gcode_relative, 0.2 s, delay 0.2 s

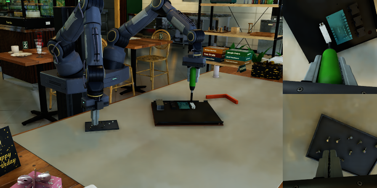R 434 -300 32, -9 1 -100, 17 99 0, 2. L 593 230 152, -1 -1 -100, -96 -27 1, 31. Base. Camera 1395 -1073 546, -63 71 -30, 75 67 1

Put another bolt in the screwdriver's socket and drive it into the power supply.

T1 G91 G1 X0.1 Y-0.1 Z2.1 A0.0 B0.0 C0.0 S0.2
T2 G91 G1 X0.2 Y-0.2 Z9.0 A0.0 B0.0 C0.0 S0.4
